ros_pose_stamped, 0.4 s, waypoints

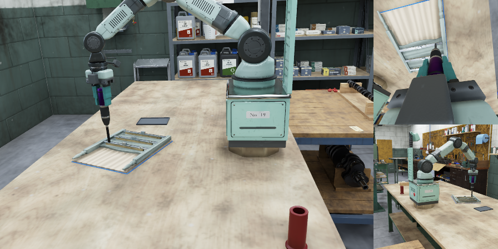R 566 22 954, -1 0 -100, 94 -35 -1, 34. Camera 81 1213 1284, 13 -93 -33, -99 -12 -5
pose: {position: {x: 0.5657, y: 0.0219, z: 0.9536}, orientation: {x: -0.820, y: -0.572, z: 0.003, w: 0.002}}
gripper: {position: 0.0340}

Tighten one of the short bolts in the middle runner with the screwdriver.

pose: {position: {x: 0.5654, y: 0.0219, z: 0.9486}, orientation: {x: -0.821, y: -0.572, z: 0.001, w: 0.001}}
gripper: {position: 0.0002}
